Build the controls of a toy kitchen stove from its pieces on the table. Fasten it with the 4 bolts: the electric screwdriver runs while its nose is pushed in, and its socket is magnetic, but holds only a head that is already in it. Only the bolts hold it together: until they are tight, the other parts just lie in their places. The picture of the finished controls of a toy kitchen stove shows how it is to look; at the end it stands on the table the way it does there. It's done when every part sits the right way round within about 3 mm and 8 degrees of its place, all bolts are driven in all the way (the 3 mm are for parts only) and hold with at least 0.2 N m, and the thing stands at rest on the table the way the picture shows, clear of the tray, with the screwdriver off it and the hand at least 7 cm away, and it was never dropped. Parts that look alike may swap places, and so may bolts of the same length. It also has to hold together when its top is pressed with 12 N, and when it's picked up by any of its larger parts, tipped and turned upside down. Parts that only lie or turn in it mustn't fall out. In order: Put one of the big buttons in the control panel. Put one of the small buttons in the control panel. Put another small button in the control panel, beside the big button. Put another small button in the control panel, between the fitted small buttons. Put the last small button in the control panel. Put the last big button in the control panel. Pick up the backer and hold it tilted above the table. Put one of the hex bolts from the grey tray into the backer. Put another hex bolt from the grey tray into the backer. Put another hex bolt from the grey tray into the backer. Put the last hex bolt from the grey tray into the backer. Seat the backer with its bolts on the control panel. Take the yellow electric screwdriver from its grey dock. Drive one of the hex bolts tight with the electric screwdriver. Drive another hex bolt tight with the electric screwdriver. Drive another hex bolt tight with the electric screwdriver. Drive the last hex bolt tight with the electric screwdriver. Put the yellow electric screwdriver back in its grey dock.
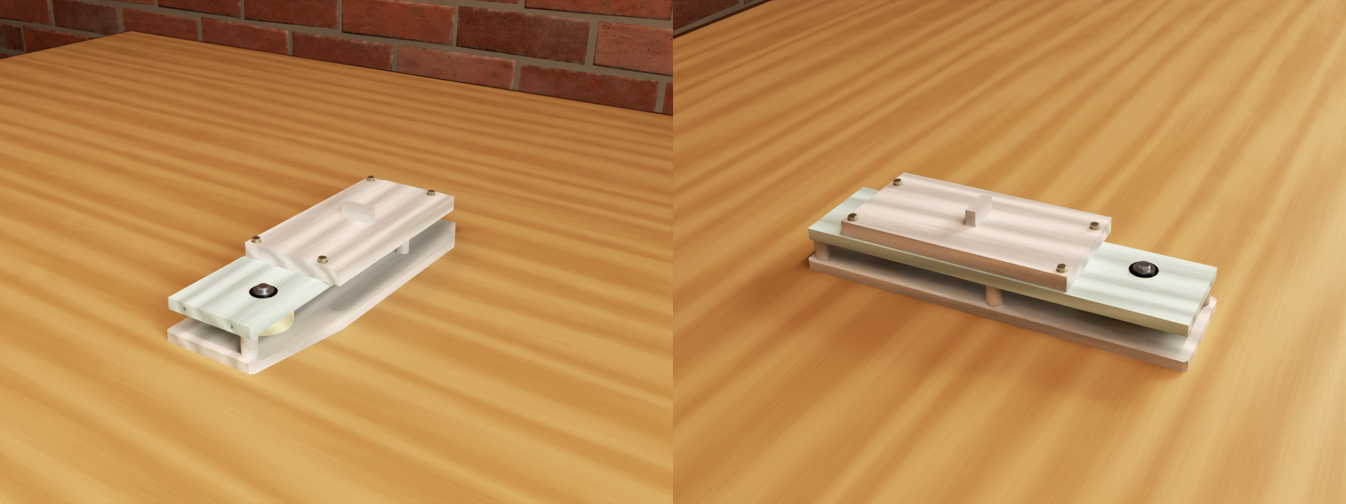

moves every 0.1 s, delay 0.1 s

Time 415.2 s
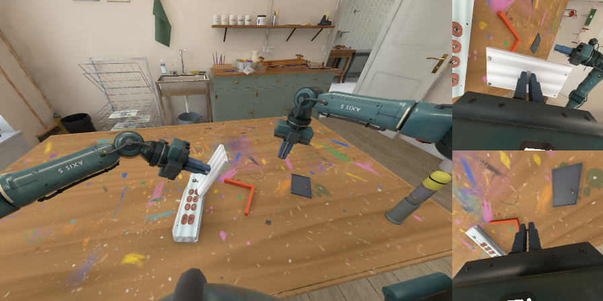C537 R549589360479598499596520483006e606534302 L488585336583553515552415510006e391558274

R467478489506470518500
R466479488509470518500
R464481488510471518500
R464482489512472519500
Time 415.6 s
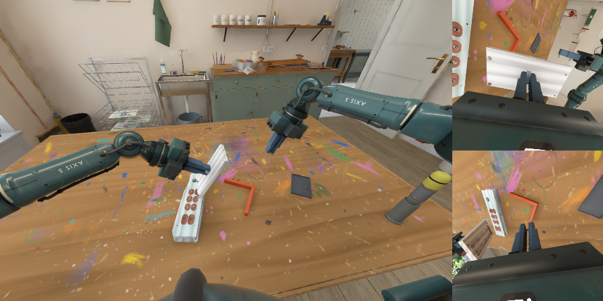C537 R535581355457590494586543527006e607536301 L488585336583553515552415510006e391558274

R465482489513473519500e499506501
R467482489515474520500
R466480488517475520500
R467481488518476520500
